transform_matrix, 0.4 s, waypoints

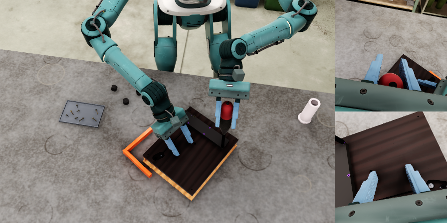R 652 -137 826, 49 39 -78, 63 -78 0, 56. L 683 -25 1004, 81 -17 -56, -26 -96 -8, 33. Base. Camera 1154 -239 1830, -54 6 -84, 10 100 0
right matrix: 0.607 0.628 0.486 0.652 0.491 -0.778 0.392 -0.137 0.625 0.001 -0.781 0.826; gripper: 0.056
left matrix: 0.526 -0.262 0.809 0.683 -0.214 -0.962 -0.172 -0.025 0.823 -0.082 -0.562 1.004; gripper: 0.033
base: 0.000 0.000 0.000

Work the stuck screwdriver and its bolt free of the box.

right matrix: 0.621 0.631 0.465 0.650 0.506 -0.776 0.378 -0.138 0.599 0.000 -0.801 0.807
left matrix: 0.536 -0.261 0.803 0.685 -0.212 -0.962 -0.172 -0.026 0.817 -0.078 -0.571 1.002; gripper: 0.010
